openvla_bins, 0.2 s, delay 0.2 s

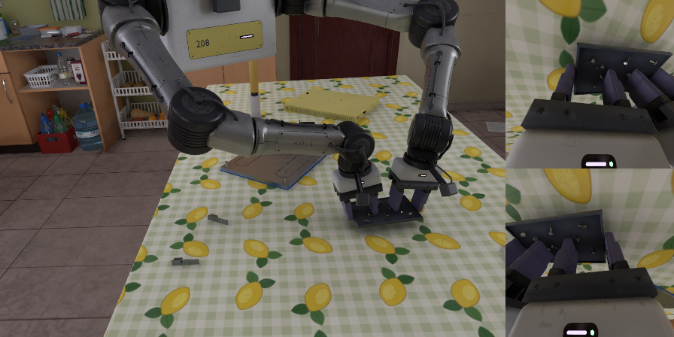R 246 92 933, 23 85 47, -97 25 2, 46. L 352 79 936, -11 88 45, -99 -5 -14, 46. Base. Camera 571, -6 -88 -47

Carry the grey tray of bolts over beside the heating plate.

128 128 128 128 128 128 114 128 128 128 128 128 128 113 128 128 136
